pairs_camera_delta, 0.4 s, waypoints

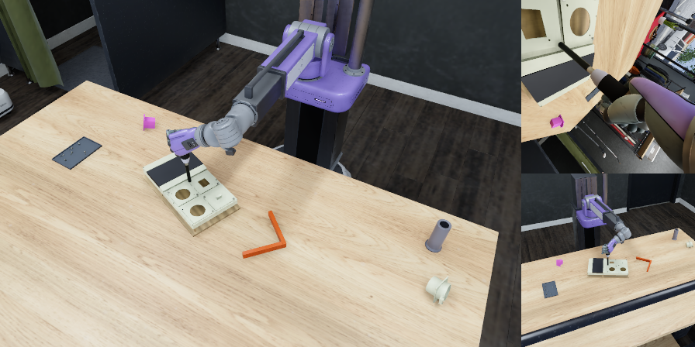R -261 -112 1279, -46 -40 79, -78 62 -14, 0, tips 36 65 102, 19 31 73, 5 29 74, -8 26 70, -18 29 65. Base. Camera 1021, 1 -71 -71

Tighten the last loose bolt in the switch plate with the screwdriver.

position x=+0 y=+1 z=+1 rotation rx=+0.4 ry=-0.1 rz=+0.2 thumb thumb_x=-3 thumb_y=+3 thumb_z=-2 index index_x=+2 index_y=+0 index_z=-17 middle middle_x=+0 middle_y=+0 middle_z=-1 ring ring_x=-1 ring_y=+1 ring_z=-1 little little_x=+3 little_y=+1 little_z=-3 | base forward=+0 left=+0 turn_left=+0.0
